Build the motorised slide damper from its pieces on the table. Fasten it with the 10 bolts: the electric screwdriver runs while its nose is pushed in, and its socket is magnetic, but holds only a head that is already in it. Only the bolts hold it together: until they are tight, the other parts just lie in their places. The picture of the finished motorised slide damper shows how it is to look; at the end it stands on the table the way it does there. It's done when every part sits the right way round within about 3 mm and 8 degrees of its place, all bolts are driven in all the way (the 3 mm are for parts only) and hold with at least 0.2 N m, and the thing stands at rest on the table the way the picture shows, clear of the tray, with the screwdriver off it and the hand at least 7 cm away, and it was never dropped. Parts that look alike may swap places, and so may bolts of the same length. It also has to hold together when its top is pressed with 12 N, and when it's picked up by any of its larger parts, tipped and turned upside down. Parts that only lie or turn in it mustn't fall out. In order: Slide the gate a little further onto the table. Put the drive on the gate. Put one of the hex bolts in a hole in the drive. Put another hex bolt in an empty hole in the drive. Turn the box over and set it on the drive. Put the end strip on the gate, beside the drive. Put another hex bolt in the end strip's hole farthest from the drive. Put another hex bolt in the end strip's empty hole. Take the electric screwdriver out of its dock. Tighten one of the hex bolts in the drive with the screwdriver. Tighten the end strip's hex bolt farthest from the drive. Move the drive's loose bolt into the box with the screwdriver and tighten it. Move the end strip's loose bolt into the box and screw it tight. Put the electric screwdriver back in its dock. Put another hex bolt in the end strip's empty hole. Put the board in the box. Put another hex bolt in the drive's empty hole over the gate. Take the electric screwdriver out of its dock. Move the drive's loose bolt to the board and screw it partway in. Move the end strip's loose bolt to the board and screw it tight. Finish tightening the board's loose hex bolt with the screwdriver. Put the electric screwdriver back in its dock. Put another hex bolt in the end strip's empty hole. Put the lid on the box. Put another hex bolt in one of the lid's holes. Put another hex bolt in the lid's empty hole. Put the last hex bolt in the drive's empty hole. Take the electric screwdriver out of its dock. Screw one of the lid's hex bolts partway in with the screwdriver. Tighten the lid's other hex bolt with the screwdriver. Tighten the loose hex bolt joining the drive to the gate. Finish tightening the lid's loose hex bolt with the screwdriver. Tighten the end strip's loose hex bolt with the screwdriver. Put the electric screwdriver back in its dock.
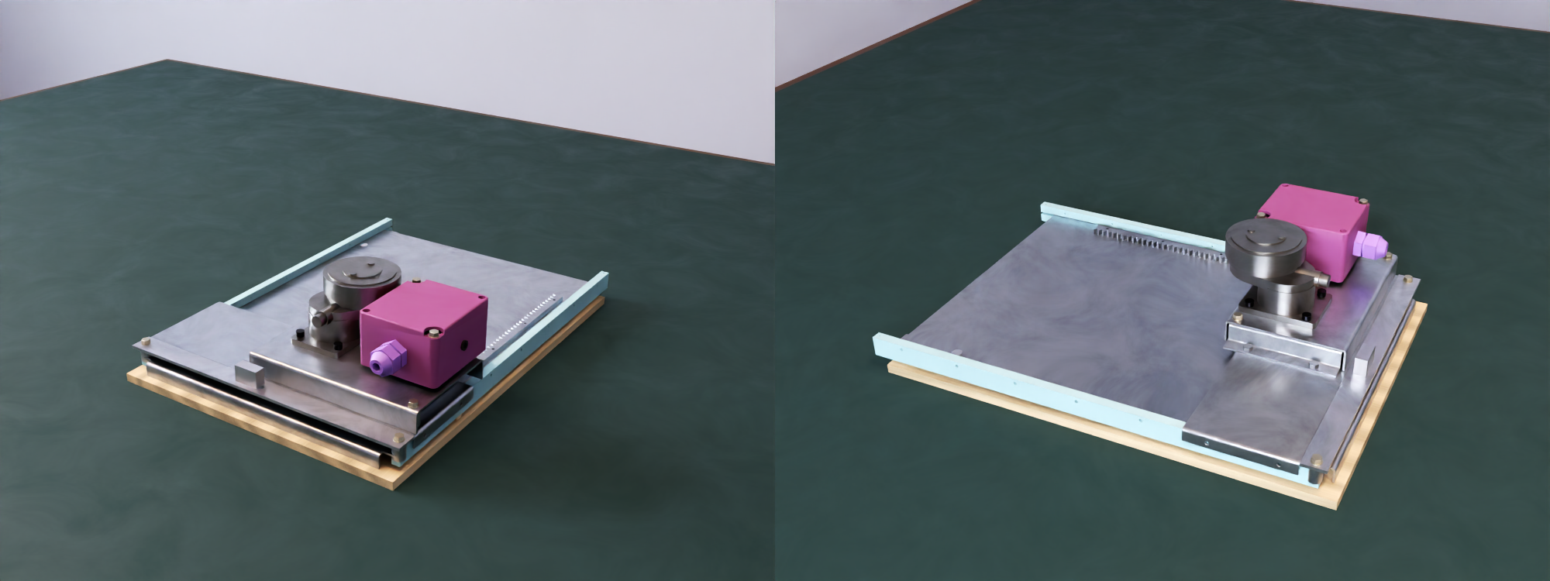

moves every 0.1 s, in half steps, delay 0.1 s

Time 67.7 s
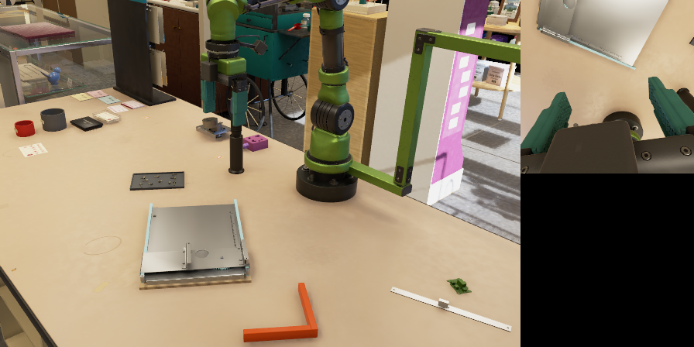C525 R481590510500600500433500574094e540531562

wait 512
R494508496500496500500
R486518490500490500460
R473532484500482500460
R462544477500476500460
R454556472500470500460
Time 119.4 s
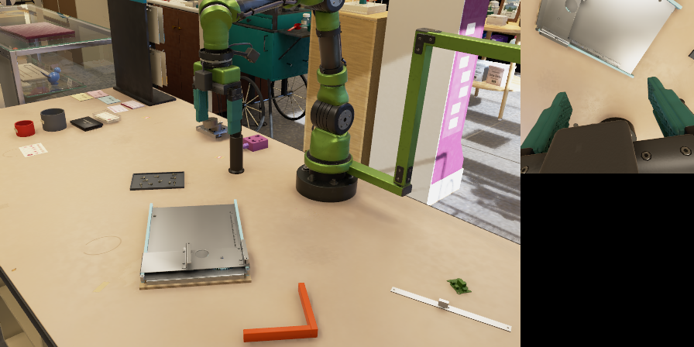C525 R477596508500600500426500567085e537531559

R448564467500466500473
R444566467498466501500
R444564467498466501500
R446564466501466502500
R448562465499464503500
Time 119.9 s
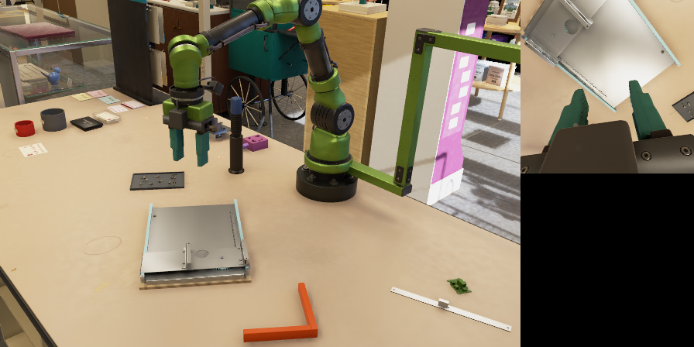C525 R463613498501600501408500540051e522537548

R448564465498464501500
R447566463500466500500
R450568465501466502500
R452566466498466501500
R453566468498466501500
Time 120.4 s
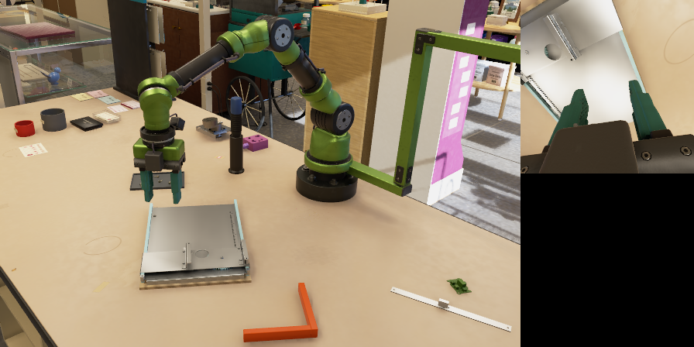C525 R449631488501600501400500508051e507550537

R457566468499468503500
R471554476499476503500
R483538487500486500500
R492520494
hold
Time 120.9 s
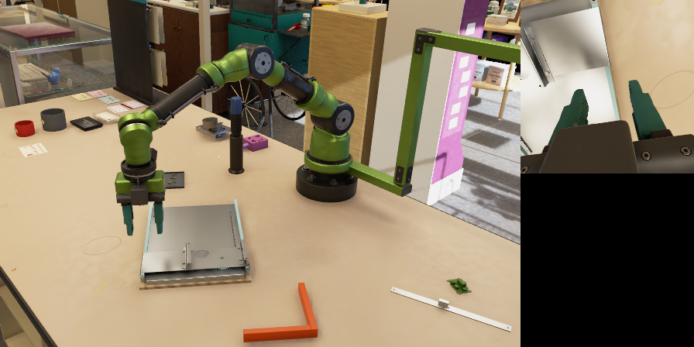C525 R441646482501600501401501486051e496564531

hold
R500500500
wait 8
R500500500498500501464
R498512501
R498524501
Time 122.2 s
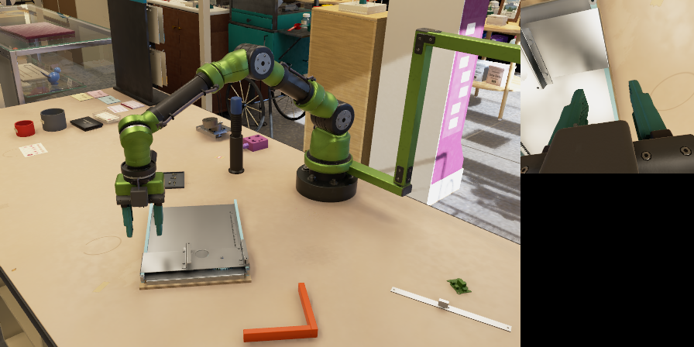C525 R441646482500600500401500486051e496564531

R498532501
R498534501501500502500
R498530501
R500524500
R500518500
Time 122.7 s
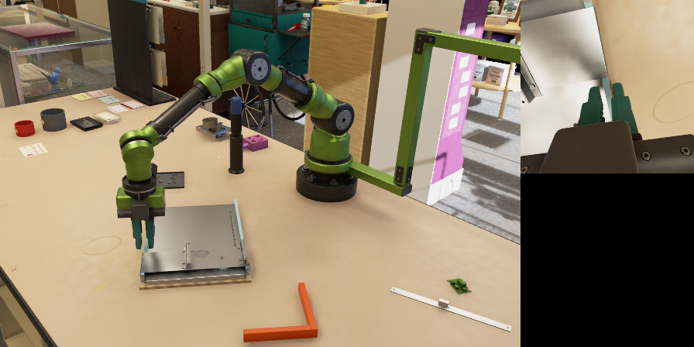C525 R440655482499600500401499486015e494567530

R500514500
hold
hold
R500500500500500500486
hold
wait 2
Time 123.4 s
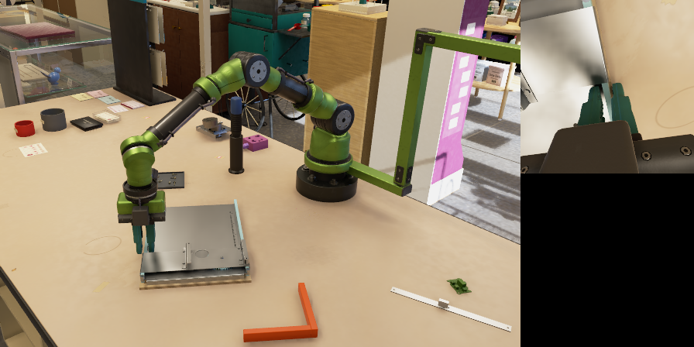C525 R440657482499600500401499486015e494568530

hold
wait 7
R501500502
R503500503
R509500507
R517500513
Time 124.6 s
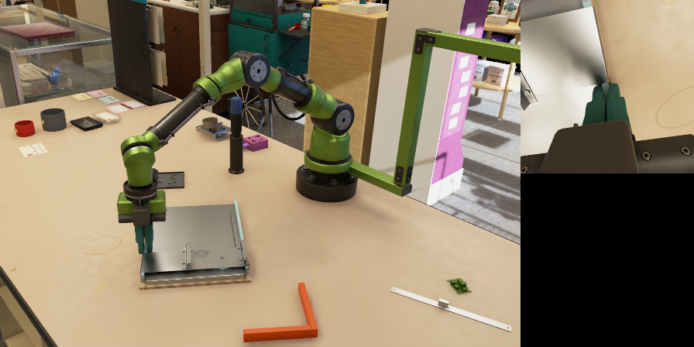C525 R440657482499600500401499486006e494568530

R524500519501500497500
R529500524
R532498525
R533500527
R532500525
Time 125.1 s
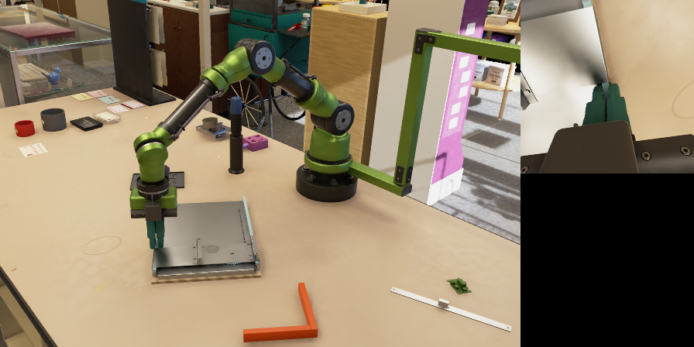C525 R446657488499600499401499486006e497562533

R532500525
R530500526
R528500524
R524500521
R520502514
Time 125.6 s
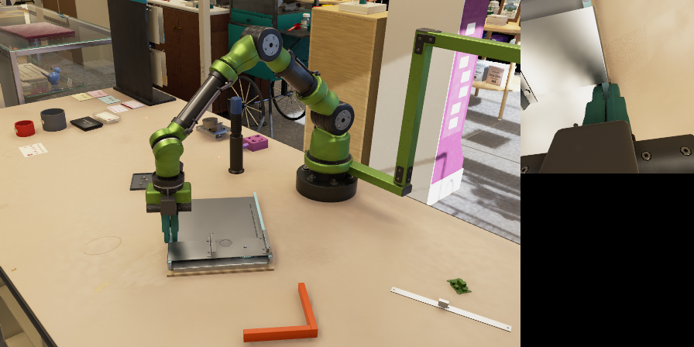C525 R453657494499600499401498486006e500555537

R514502510
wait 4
R508502504501498497514
R508502504501498497510
hold
hold
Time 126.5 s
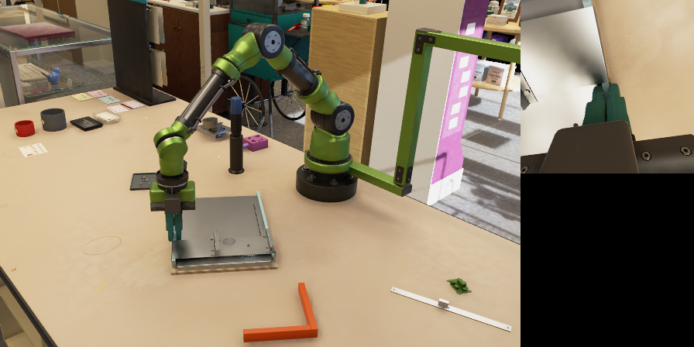C525 R454657495499600500401499487006e501554537

hold
hold
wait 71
R500498500
R500488500
R500474500
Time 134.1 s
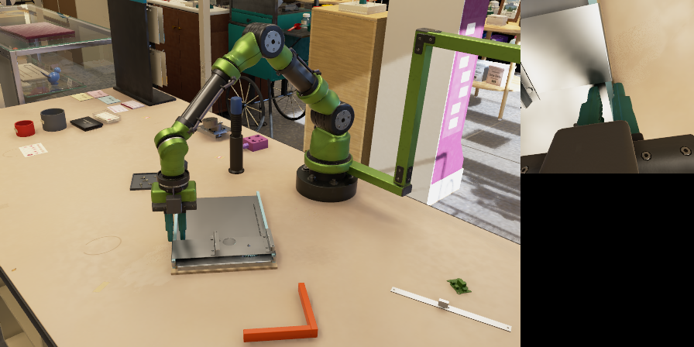C525 R455657495500600500401500486016e501554538

R500456513500506500500
R500442530501512497540
R501442557501520496540
R502450584500524494540
R502460597502526493540
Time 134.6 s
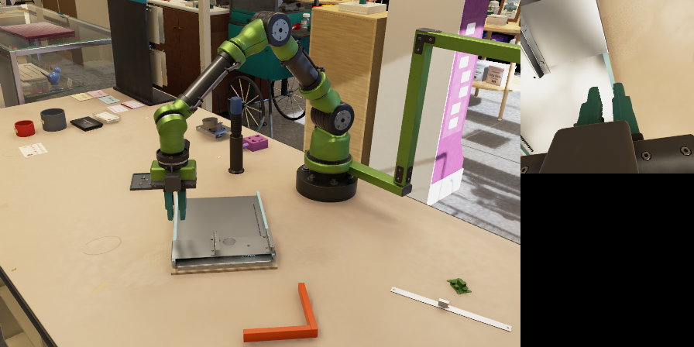C525 R455645502501600500400501495016e506547544

R503468599502528493540
R501474599502528493534
R500480602502528493500
R500486602502528493500
R502490603502528493500
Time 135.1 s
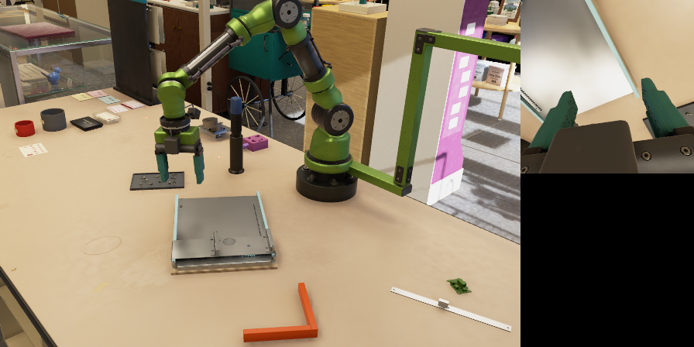C525 R455636530507600500402507521078e513540556

R504490602504528494500
R506488602504528494500
R503488601504526494500
R501492601504526492500
R502492603504528492500
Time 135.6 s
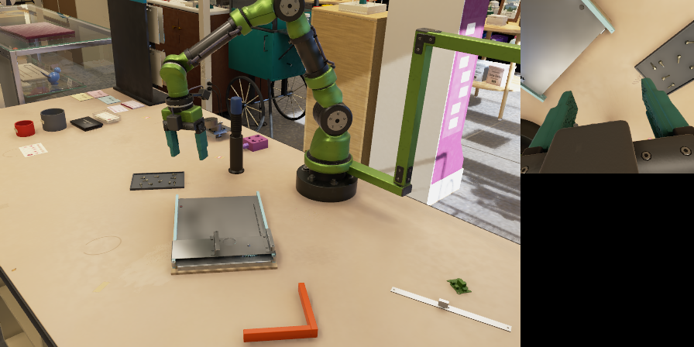C525 R455633558513599500412511546078e515537564

R505492604506528494500
R503492605506528494500
R501494606506528494500
R501498606506526494500
R501500608506526494500
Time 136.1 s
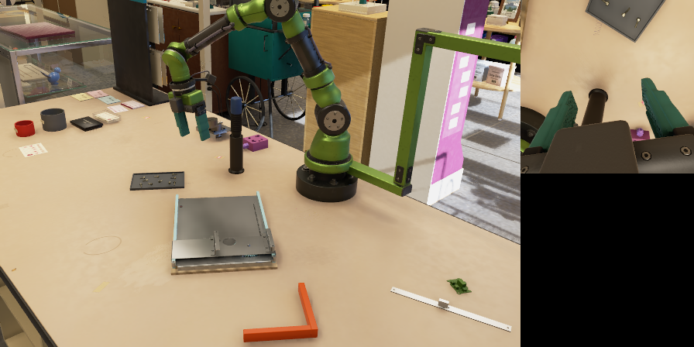C525 R455631587519598500429514569078e512539571

R503498605507528495500
R503498601507526495500
R501500601506526494500
R501502606506528494500e458536532
R501504606509528495500e452544525
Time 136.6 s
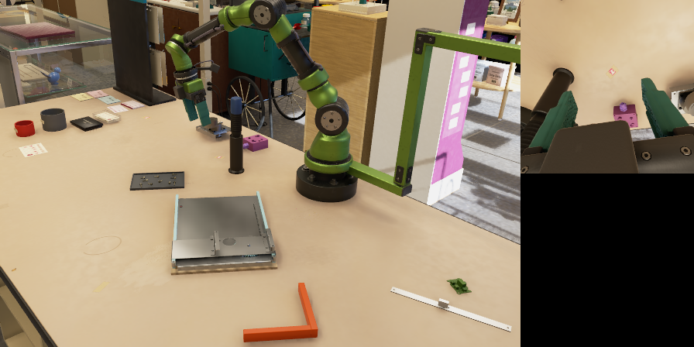C525 R455631616525597500449513585078e503545580

R500506604509526495500e447554525
R501508601508526493500e445564530
R501510601509526495500e447572537
R501514599509524495500e454580546
R501516593509524495500e464586555
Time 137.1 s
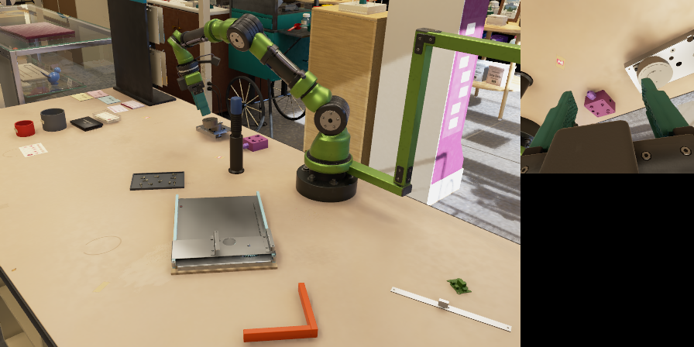C525 R455632645530595500474509596078e489561588

R503522564508518497500e476568540
R506526534504508499500
R503516514502502499500e493520505
R501506504
hold
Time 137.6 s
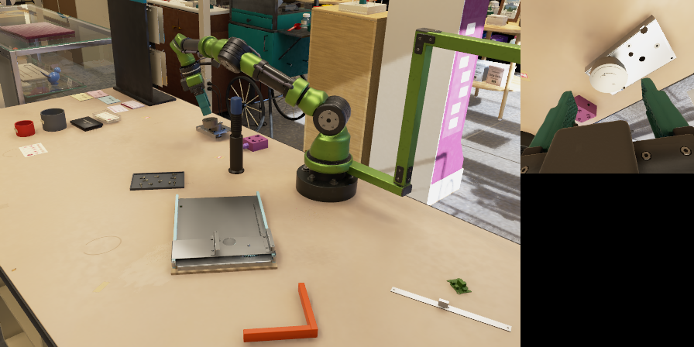C525 R456638660533594500487505599078e482576597

hold
hold
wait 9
R500502500500502500488
R503512501e494510494
R507524502
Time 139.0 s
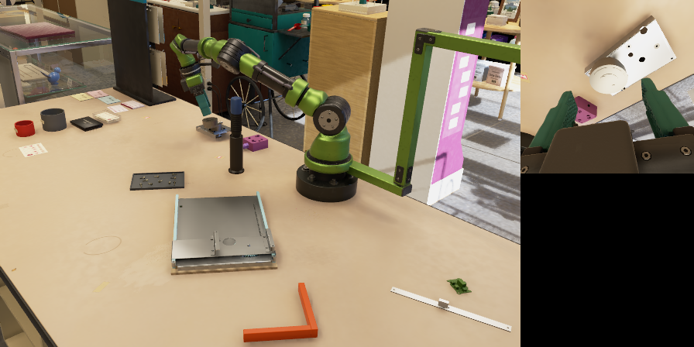C525 R456638659533594500488504599078e482577597

R507532502e490514491
R505534502
R506532500
R506528500
R504520501
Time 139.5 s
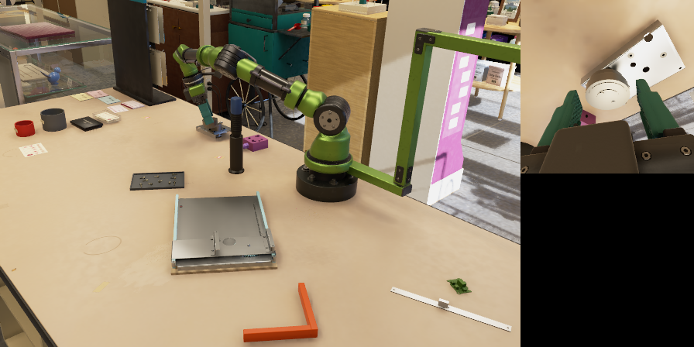C525 R458647660533594500488504599066e480580595

R503512501
R500506500
hold
R500500500500500500460
R500500500500500500460
R500500500500500500460
hold
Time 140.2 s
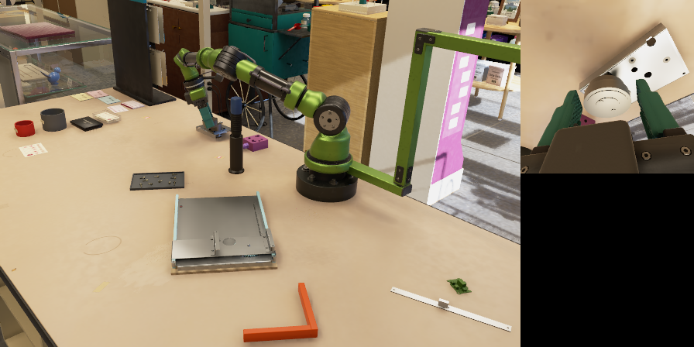C525 R458649660533594500488504599066e480581595

R500500500500500500460
R500500500500500500460
R500500500500500500490
R500500500500500500490
R500500500500500500490
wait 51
R500496500
R500486500
R497468497
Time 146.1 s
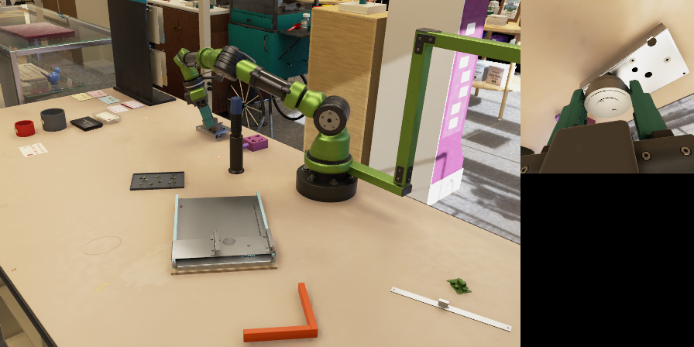C525 R458649660533594500488505599052e480581595

R490444489503504501500
R477436472503510501500
R459450449505520502500
R445470428506526504500e488494453
R444482418506528504500
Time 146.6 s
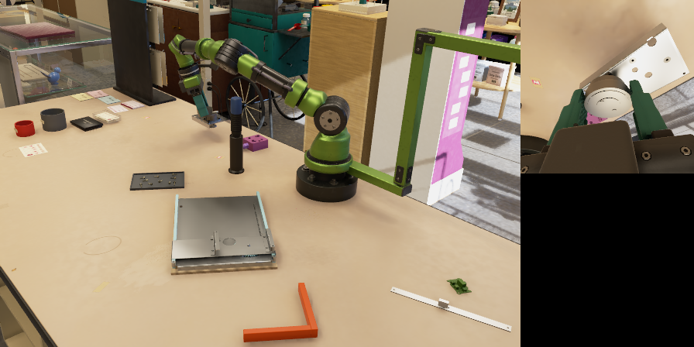C525 R453637653531595499497502600052e481576591

R447490415506530504500
R449492414506530504500
R453494413505530502500
R460494408503532503500e493500439
R465492404504534505500
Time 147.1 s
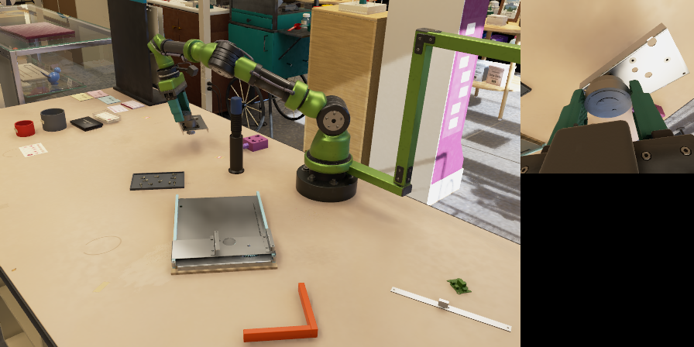C525 R439634629526596496525497597052e478575576

R468492403504534505500
R473494404503532503500
R478496402503534501500e507504428
R483496398503534503500
R492494397503534503500
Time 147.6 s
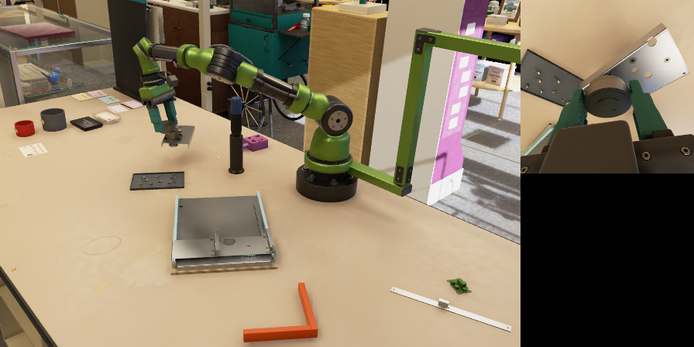C525 R431633602520598492555496584052e479574557

R498494397503534501500
R505496399503536501500
R510498401503536501500e532510421
R515498404501534502500
R522498405500534500500
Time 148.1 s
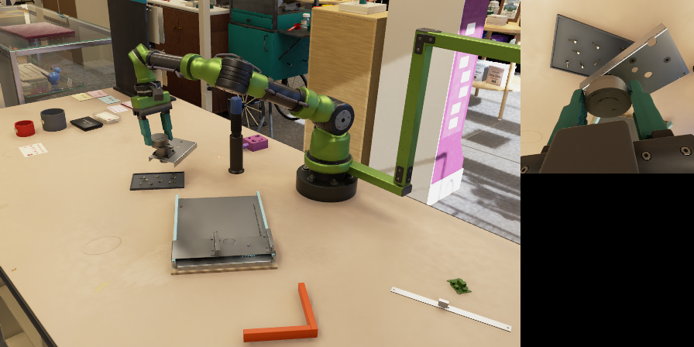C525 R432632574514598489580496560052e487575534

R528494405498534501500e547512429
R535494407498534501500
R540496408500532500500
R544496408499532498500
R550498413497532499500e567526438
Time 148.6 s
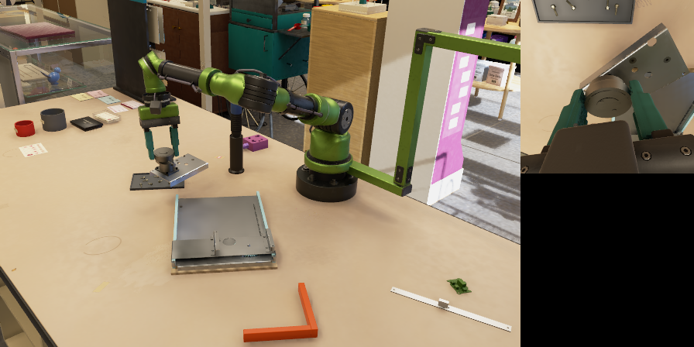C525 R441632548508599485595497532052e501579514

R554500418497532499500
R554500418497530499500
R556498419497530499500
R563496419497528499500
R567498419497528499500e587540463
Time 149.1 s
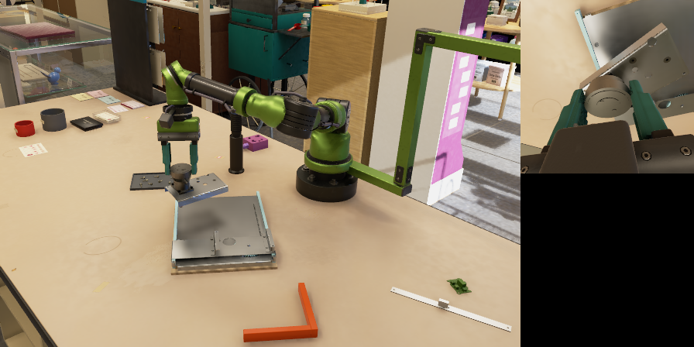C525 R456632524503598482600498501052e522587499

R569500423497528499500
R570500429497528497500
R573500430495526498500
R571506435496524499500
R564516442497524499500
